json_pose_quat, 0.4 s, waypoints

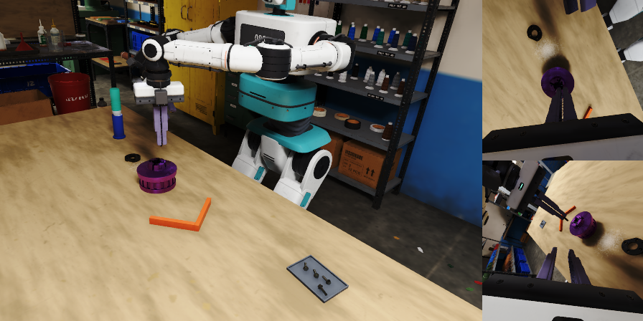R 428 -121 932, 15 85 -51, 33 -53 -78, 29. L 536 15 909, -1 0 -100, -93 36 1, 4. Base. Camera 1010 854 1337, -61 -64 -46, -74 67 6
{"right": {"position": [0.428, -0.121, 0.932], "rotation": [0.472, -0.862, -0.113, -0.147], "gripper": 0.029}, "left": {"position": [0.536, 0.015, 0.909], "rotation": [0.003, 0.564, -0.826, -0.002], "gripper": 0.004}, "base": [0.000, 0.000, 0.000]}

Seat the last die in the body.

{"right": {"position": [0.425, -0.147, 0.936], "rotation": [0.346, -0.901, -0.213, -0.150]}, "left": {"position": [0.570, 0.024, 0.891], "rotation": [0.001, 0.339, -0.941, 0.000], "gripper": 0.000}}
